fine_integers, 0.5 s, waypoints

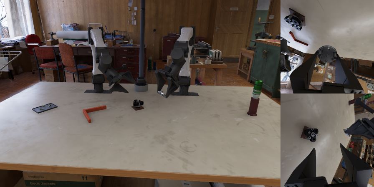R 339 -32 135, 21 74 -63, 19 61 77, 75. L 409 145 127, 41 -54 -74, 68 72 -15, 56. Camera 1361 104 476, -94 -8 -35, -8 100 0
33895,-3160,13490,4036,27122,12846,7500,40894,14469,12656,8517,23189,-5208,5594

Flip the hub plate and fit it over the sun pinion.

33644,-5067,16754,-1225,22556,16695,7500,37694,9750,15571,11610,17512,-6262,4594
